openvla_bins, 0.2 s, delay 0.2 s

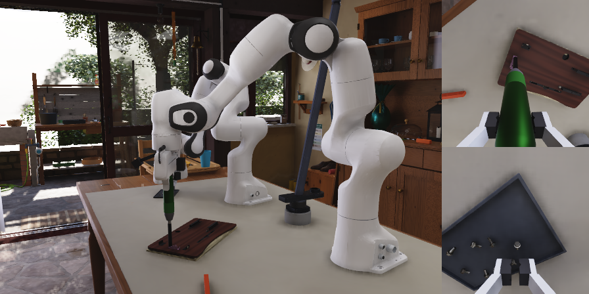R -247 203 1894, 0 99 13, 65 -10 76, 7. L -161 114 1151, 1 99 14, 7 -14 99, 33. Camera 487, -1 -99 -14

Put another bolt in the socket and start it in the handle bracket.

128 128 128 128 128 128 28 128 127 128 128 128 128 0
